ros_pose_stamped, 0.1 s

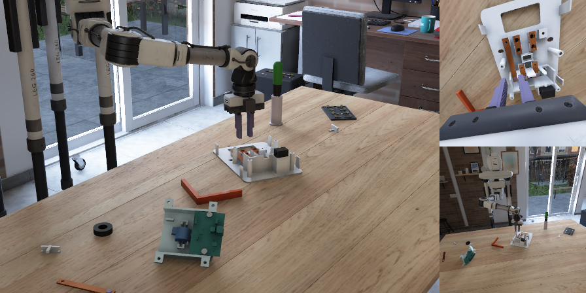R 722 153 108, 5 -2 -100, 49 87 0, 24. Base. Camera 1749 -1290 779, -57 73 -37, 79 61 0
pose: {position: {x: 0.7215, y: 0.1528, z: 0.1079}, orientation: {x: 0.253, y: 0.967, z: -0.005, w: 0.026}}
gripper: {position: 0.0241}
base: {forward: 0.0000, left: 0.0000, turn_left: 0.000}

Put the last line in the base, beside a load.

pose: {position: {x: 0.7208, y: 0.1530, z: 0.1244}, orientation: {x: 0.253, y: 0.967, z: -0.006, w: 0.025}}
base: {forward: 0.0001, left: 0.0001, turn_left: 0.000}
